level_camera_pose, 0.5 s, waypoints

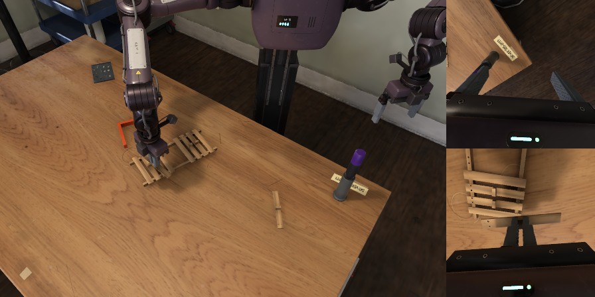R -219 851 697, -2 100 4, 74 4 -67, 7. L 517 671 732, -1 100 0, 98 1 21, 110. Base. Camera 964, 1 75 66, 100 -1 0
R445713424498600504574504433007 L629668433499600500598501521110 B500500500

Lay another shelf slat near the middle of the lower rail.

R440711429500600500557500418000
